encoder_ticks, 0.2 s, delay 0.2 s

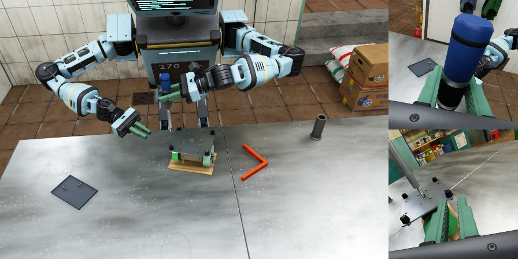R joints 91 69 -80 126 -31 -6 -69, 520 -148 153, 62 78 -13, 76 -63 -15, 14. L joints 126 33 -85 101 -44 29 -43, 517 -68 320, 3 -97 -25, -100 -3 0, 31. Torso joints 336. Base. Camera 1383 -8 948, -74 3 -67, 7 100 -3
3084,2827,1137,3481,1692,1975,1261,14,3485,2422,1085,3202,1544,2375,1561,31,336,0,0,2048

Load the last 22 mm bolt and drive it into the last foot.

3141,2854,1061,3500,1841,1846,1273,14,3426,2582,1154,3261,1599,2480,1481,0,341,0,0,2048
